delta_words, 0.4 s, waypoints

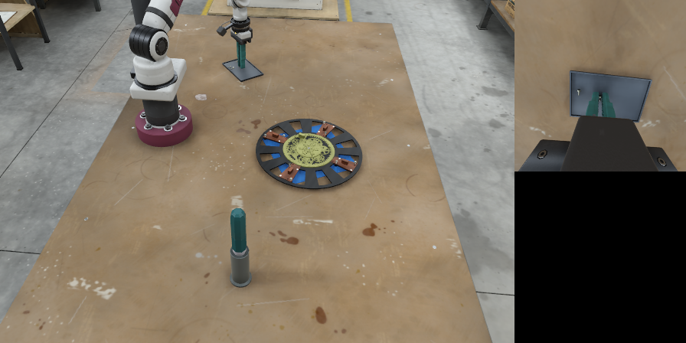R -57 787 1411, 0 100 0, 53 0 -85, 6. Camera 1563, 0 69 72, 100 0 0

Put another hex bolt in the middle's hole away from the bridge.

R up 11 cw 8 close 6
